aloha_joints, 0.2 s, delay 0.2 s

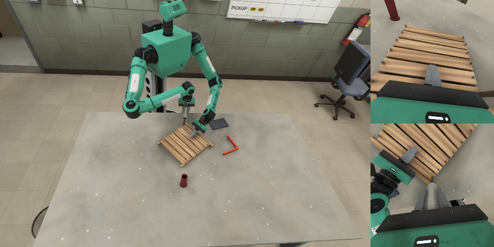R joints 63 45 -69 123 -105 101 -66, 461 -176 176, 0 -1 -100, -65 -76 1, 27. L joints 48 5 -69 70 84 -44 131, 580 -217 42, 0 -83 -56, -100 0 0, 0. Torso joints 644. Base. Camera 1141 -926 1127, -46 51 -73, 69 72 8
[0.837, 0.079, -1.205, 1.228, 1.465, -0.770, 2.289, 0.00, 1.108, 0.779, -1.207, 2.149, -1.828, 1.770, -1.150, 0.24, 0.644, 0.000, 0.000, 0.000]

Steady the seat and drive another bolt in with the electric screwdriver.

[0.838, 0.075, -1.214, 1.214, 1.457, -0.775, 2.294, 0.00, 1.106, 0.779, -1.210, 2.145, -1.832, 1.768, -1.154, 0.13, 0.644, 0.000, 0.000, 0.000]
